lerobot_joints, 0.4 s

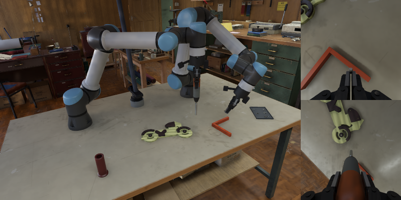R joints 44 31 60 91 91 -9, 476 171 1044, 1 0 -100, -80 60 -1, 35. L joints -20 13 114 104 73 16, 515 373 847, -26 -39 -88, -66 74 -14, 2. Camera 1285 -443 1445, -83 35 -44, 42 90 -7
{"right_j1.pos": 44.3, "right_j2.pos": 30.8, "right_j3.pos": 59.9, "right_j4.pos": 91.1, "right_j5.pos": 90.6, "right_j6.pos": -8.6, "right_grip.pos": 41, "left_j1.pos": -20.2, "left_j2.pos": 13.2, "left_j3.pos": 114.2, "left_j4.pos": 104.4, "left_j5.pos": 73.5, "left_j6.pos": 16.3, "left_grip.pos": 2}

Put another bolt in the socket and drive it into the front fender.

{"right_j1.pos": 44.3, "right_j2.pos": 30.8, "right_j3.pos": 59.8, "right_j4.pos": 90.9, "right_j5.pos": 90.6, "right_j6.pos": -8.6, "right_grip.pos": 1, "left_j1.pos": -15.1, "left_j2.pos": 20.6, "left_j3.pos": 109.9, "left_j4.pos": 92.5, "left_j5.pos": 59.9, "left_j6.pos": 25.9, "left_grip.pos": 1}
